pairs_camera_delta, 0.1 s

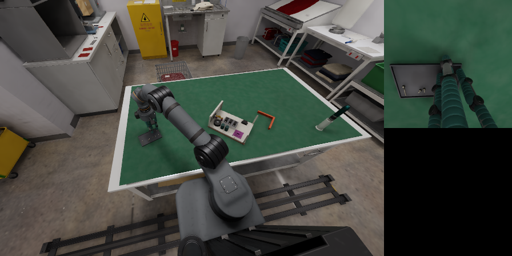R -281 5 931, 0 61 80, 24 -77 59, 34. Base. Camera 771, 0 -60 -80

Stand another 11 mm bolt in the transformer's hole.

position x=-1 y=+3 z=-2 rotation rx=+0.0 ry=-0.1 rz=+0.0
